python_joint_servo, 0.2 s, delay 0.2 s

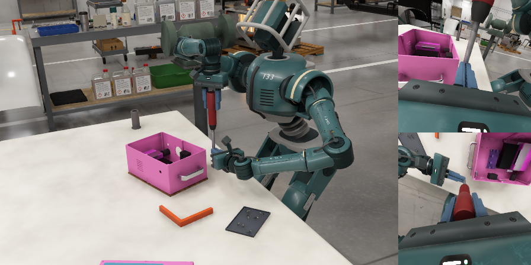R joints 117 0 -85 78 -64 100 51, 388 78 308, 0 -1 -100, 50 -87 1, 35. L joints 56 61 -77 106 -17 49 -102, 390 88 133, -9 -99 -9, -100 9 0, 2. Torso joints 299. Base. Camera 1201 1392 833, -46 -80 -38, -86 51 -5
right.servo_j([2.047, -0.003, -1.490, 1.355, -1.120, 1.745, 0.891])
right.gripper.move(0.035)
left.servo_j([0.973, 1.060, -1.351, 1.851, -0.298, 0.863, -1.773])
left.gripper.move(0.002)
torso.move(0.299)
base.move(0.000, 0.000, 0.000)

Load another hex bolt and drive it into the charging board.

right.servo_j([2.043, 0.001, -1.488, 1.362, -1.120, 1.736, 0.893])
right.gripper.move(0.000)
left.servo_j([0.974, 1.059, -1.351, 1.849, -0.298, 0.862, -1.772])
left.gripper.move(0.017)
